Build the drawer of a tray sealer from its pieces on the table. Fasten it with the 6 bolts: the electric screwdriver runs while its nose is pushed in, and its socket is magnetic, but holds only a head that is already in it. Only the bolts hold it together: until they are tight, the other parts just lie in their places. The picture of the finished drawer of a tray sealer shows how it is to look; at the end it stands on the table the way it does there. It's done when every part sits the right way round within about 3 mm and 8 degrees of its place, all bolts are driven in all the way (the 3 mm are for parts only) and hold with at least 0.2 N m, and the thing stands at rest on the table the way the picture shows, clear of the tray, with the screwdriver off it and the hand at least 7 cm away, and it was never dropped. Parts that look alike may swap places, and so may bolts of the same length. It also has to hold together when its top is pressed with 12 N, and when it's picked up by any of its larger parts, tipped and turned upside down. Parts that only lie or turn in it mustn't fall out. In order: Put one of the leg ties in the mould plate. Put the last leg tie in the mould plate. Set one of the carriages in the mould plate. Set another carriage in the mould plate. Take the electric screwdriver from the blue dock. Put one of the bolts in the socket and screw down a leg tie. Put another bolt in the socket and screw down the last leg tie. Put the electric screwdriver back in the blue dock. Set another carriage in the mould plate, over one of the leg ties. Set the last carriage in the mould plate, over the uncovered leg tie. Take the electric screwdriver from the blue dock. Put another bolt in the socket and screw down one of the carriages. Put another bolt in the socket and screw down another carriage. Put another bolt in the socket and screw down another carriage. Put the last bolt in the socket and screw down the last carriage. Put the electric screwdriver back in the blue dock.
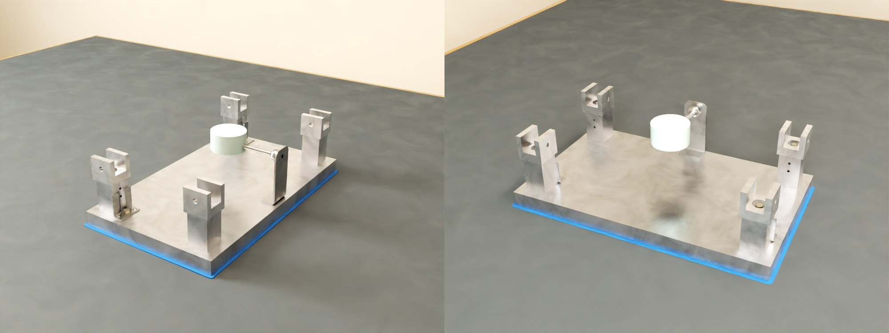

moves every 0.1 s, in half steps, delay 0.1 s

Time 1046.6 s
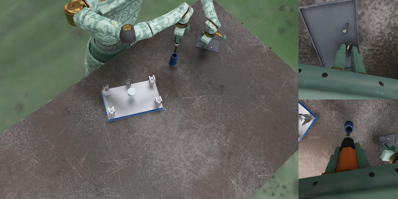C566 R555891515501600499528500596030e489842488 L607955550500600501441501419013e586886617

L499500502500500500487
hold
hold
hold
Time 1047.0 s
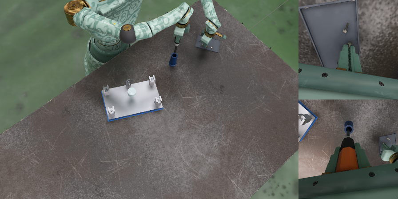C566 R555891515501600499528500596030e489842488 L607955550500600501441501419003e586886618

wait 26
R498496499 L500496500
R495496493 L499490502
R487496484 L493482502497502500500
R478494473 L477474502493506502500
R469490466 L458472503490512505500
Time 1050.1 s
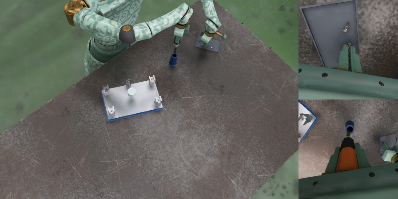C566 R554891513502600499528500596030e488842486 L607953550500600500440500420003e586886618

R460488461 L435474502485518508500
R451488459 L415476501481524510500
R446488462e456498450 L403478496475528511500
R441486468 L397480494471532512500
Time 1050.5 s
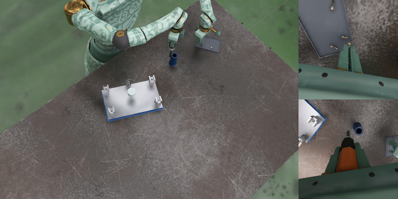C566 R546889505502600499528500596030e480841476 L594948550495599490431490428003e585883627

R438486474 L396484490467534511500
R435484481 L394486483465536510500
R432488487 L392484476462536507500
R431492491 L391482471459536508500
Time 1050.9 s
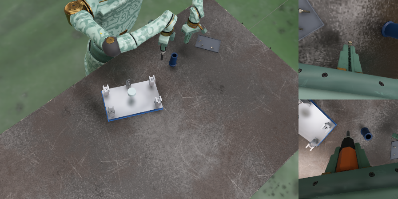C566 R533887499502600499528500596030e469839466 L572945547484594471417471452003e583882636

R432492497 L394482470456536505500
R438492502 L397482467455536501500
R447492507 L399482459453534500500
R457494508 L401482447452532498500
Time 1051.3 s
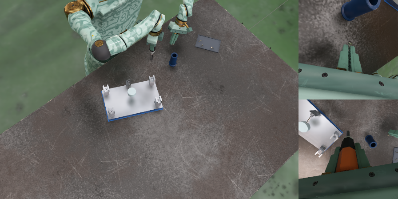C566 R519886498502600499528500596030e459837460 L550941540471582450410459486003e580885639

R469496505 L406478438449530496500
R479496503e490504494 L409474434446528493500
L416474426444526492500e466570463
L424474422444524489500
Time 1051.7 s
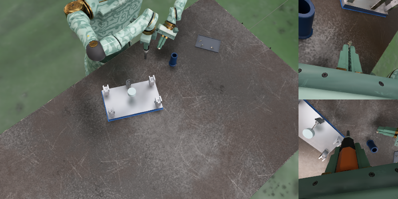C566 R512885499502600499528500596030e454836458 L527936525458558430410466525003e574902632

L432474419445520487500
L441478418448516487500
L453478423454512490500
L465480436462510492500
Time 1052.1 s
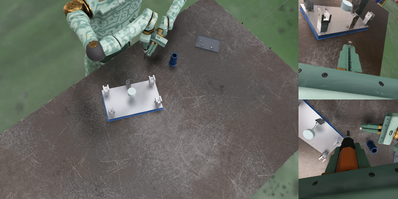C566 R512885499501600499528500596030e454836458 L515930509452535419412485546003e568911623

L475486455472506492500
L485492471484502494500
R499498502
hold
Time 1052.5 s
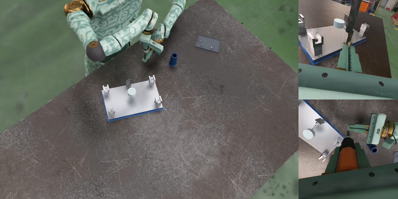C566 R512885499501600499528500596030e454836458 L509927499449520416414500552003e566915613

hold
hold
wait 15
R494500500
R492506501
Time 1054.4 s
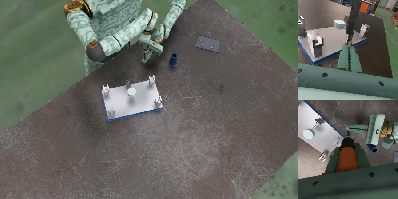C566 R512885499501600499528500596030e454836458 L509927499450520416414500552003e566915613

R489512501
R490516502
R495512503
R499508502 L500498500
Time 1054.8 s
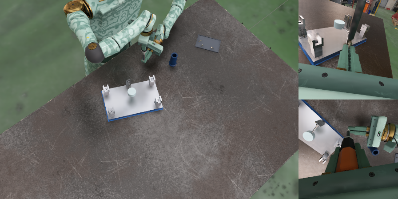C566 R510889499502600499528500596030e452838457 L509927499450520416414500552003e566915613

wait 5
R499498502
hold
R497500503
R499502504
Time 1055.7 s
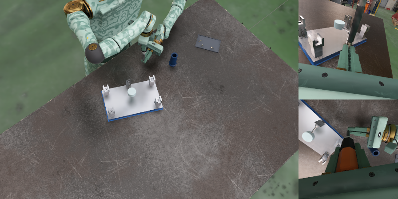C566 R510890499502600499528500596030e453839457 L509927498450520416414500552003e566915613

R500506503
R500508500
R499510502
R499512502
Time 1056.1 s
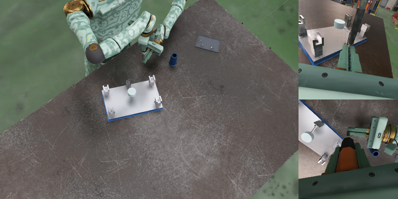C566 R510891500501600500528500596030e453840457 L509927499450521416414500552003e566916613

R499512502
R499510502
R499510502
hold
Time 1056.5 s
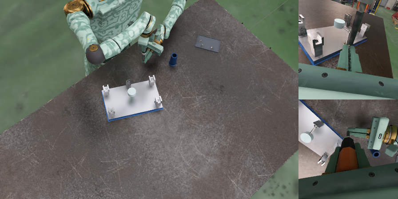C566 R510892500502600499528500596030e453840456 L509928499449521416414500552003e566915613

hold
hold
R500502500
R499496502
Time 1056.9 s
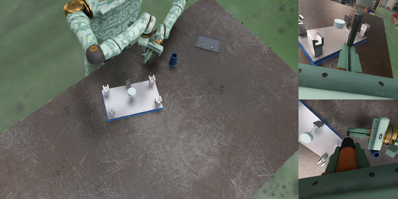C566 R510893500501600499528500596030e453841456 L509927499449521416414500552003e566915613

R500492503
hold
hold
hold
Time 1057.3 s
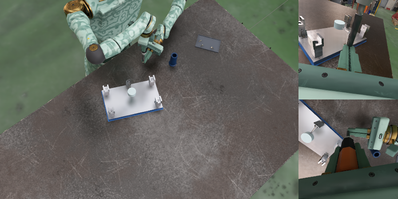C566 R510892500501600499528501596030e453840457 L509927499450520416414500552002e566915613

hold
hold
hold
hold
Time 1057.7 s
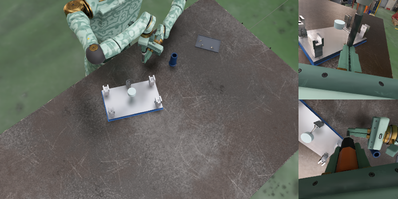C566 R510892500501600499528501596030e453840457 L509927499450520416414500552002e566915613

hold
hold
L497500500500500500514
L497500500500500500512
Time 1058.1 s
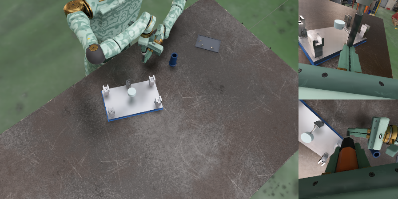C566 R510892500501600499528501596030e453840457 L509927499450520416414500552001e566915613

hold
hold
hold
hold
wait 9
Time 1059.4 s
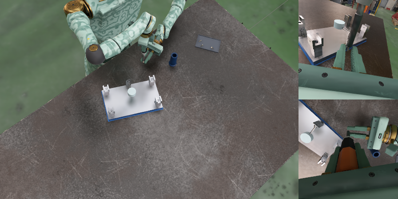C566 R510892500502600499528500596030e453840457 L509927498450520416414500552013e566916613

hold
hold
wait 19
R500492500
R500486500 L500498503
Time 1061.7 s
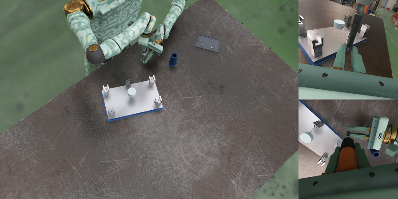C566 R510892500501600499528500596030e453840457 L509927498450520416414500552013e566916613

R502482494 L505498507
R507478480 L510498513
R515480458e491504495 L519496521498500496500
R523486436 L532494530499502489500
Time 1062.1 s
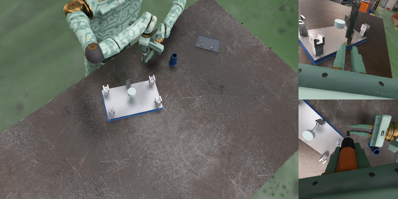C566 R511889497501600499528500596030e452838457 L511927500450520416414501551013e567914614

R532494419 L550488534499502476500e544446532
R537498410 L567482536500502463500
R538502406 L581478535500504450500
R539506405 L593478532504508440500
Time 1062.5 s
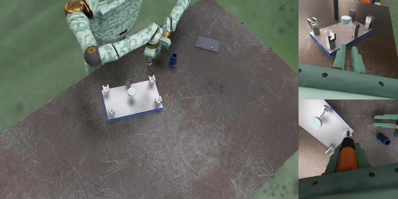C566 R518888479501600500528500596030e451842455 L523924508454530417417519553013e575904621

R539508402 L599482532505512436500
R535508401e522528505 L602490534506514434500
R531508408 L602496537507518433500
R530510421 L603500540509520434500
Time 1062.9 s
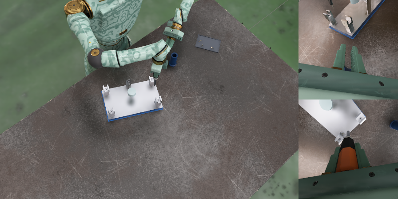C566 R526890458501600500528500596030e454847456 L544921515467552422439552560013e584884627

R525516437 L601504541512524437500
R518520455 L601508539516526438500
R511522472 L601514539519528440500
R505516488 L604522538521530442500
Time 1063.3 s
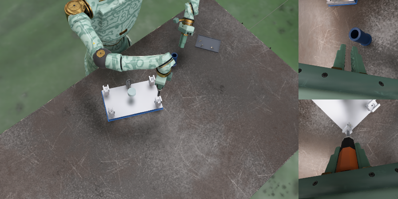C566 R531894446501600500528500596030e460851458 L566923523483571432480565573013e586872633

R501510498 L604530538524532444500
L604534536524534447500
L602538534526534451500
L600542537529534454500
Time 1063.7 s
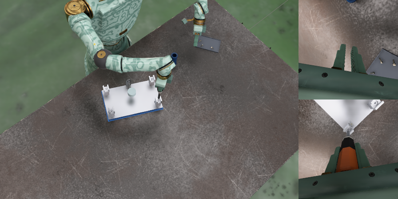C566 R531897445501600499528500596030e461853459 L588930532499585447523552582013e587868633

L597546538532536456500
L593552532532536459500
L583552526530532465500
L570548523527528471500
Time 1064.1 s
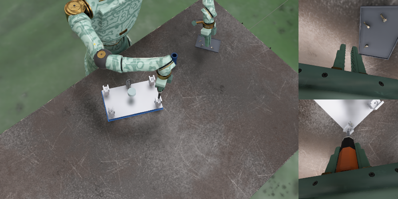C566 R531896445501600499528500596030e461853459 L609940539515593465556521580013e588869629

L553536518521522478500e506502474
L535524514513514485500
L518514507508508491500
hold
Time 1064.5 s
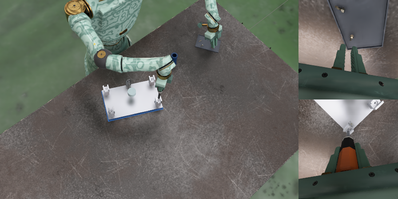C566 R531896445501600499528500596030e461853459 L619947543523594475569502572013e589870624

L500500500
hold
hold
hold
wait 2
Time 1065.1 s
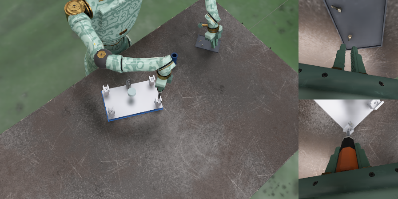C566 R531896445501600499528500596030e461853459 L620948543524594476570501572013e589870623

hold
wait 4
R500500500
R502506501
R500510503
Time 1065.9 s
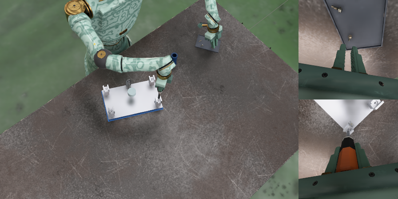C566 R531897444501600499528500596030e461853459 L620948543524594476570501572013e589870623

R500512503
R499512502
R497510500
R497506500
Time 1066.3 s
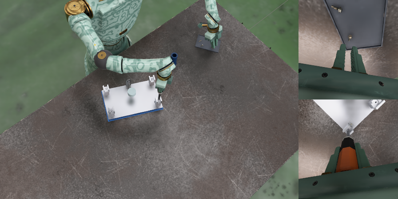C566 R532900445501600499528500596030e461855459 L620948543524594476570501572013e589870623

R499502502
R499500502
hold
hold
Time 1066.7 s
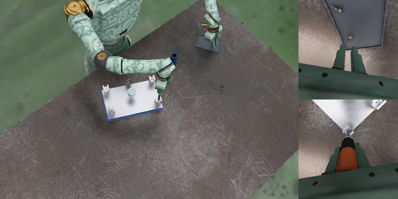C566 R531901445501600499528500596030e461856458 L620948543524594476570501572013e589870623

hold
R499496502
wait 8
R499498502
R499500502
R499502502
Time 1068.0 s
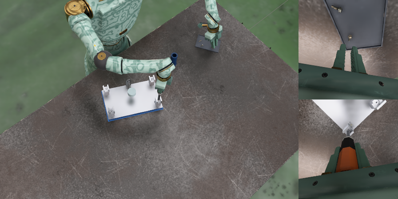C566 R531901445501600499528500596030e461856458 L620948543524594476570501572013e589870623

R499502502
R499502502
R499504502
R500506503
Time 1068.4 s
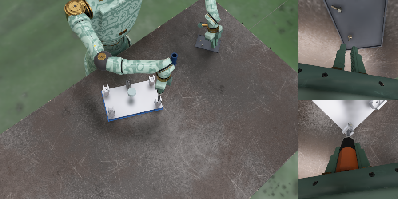C566 R531903445501600499528500596030e461856458 L620948543524594476570501572013e589870623

R500508503
R500508503
R499506502
R499502502
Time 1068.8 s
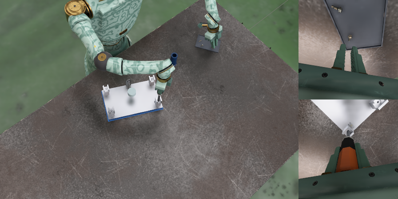C566 R531905445501600499528501596030e461858458 L620948543524594476570501572013e589870623

R499496502
hold
hold
hold
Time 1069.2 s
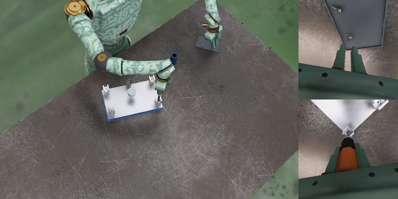C566 R531905445501600499528501596030e461858458 L620948543524594476570501572013e589870623

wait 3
R502502501
R502506501
R500512503
R499512502
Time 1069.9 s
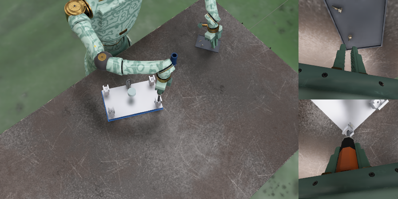C566 R531905445501600499528501596030e461858459 L619948543524594476570501572013e589870623

hold
R500508500
R500510500
hold
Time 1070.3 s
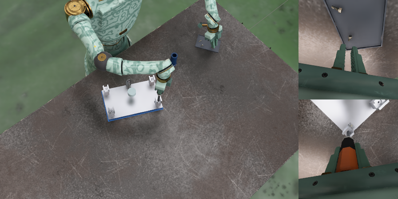C566 R531906445501600499528501596030e461858459 L619948543524594476570501572013e589870623

R500510500
hold
R500512503
hold
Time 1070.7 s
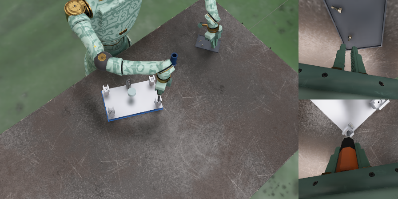C566 R531906445501600499528501596030e461859459 L619948543524594476570501572013e589870623

hold
hold
R500512500
hold
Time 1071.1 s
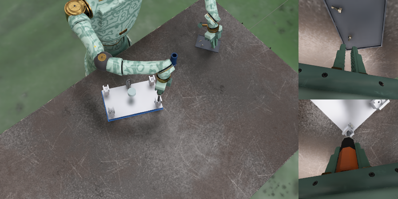C566 R531906445501600498528501596030e461859459 L619948543524594476570501572013e589870623

hold
hold
hold
R500512500
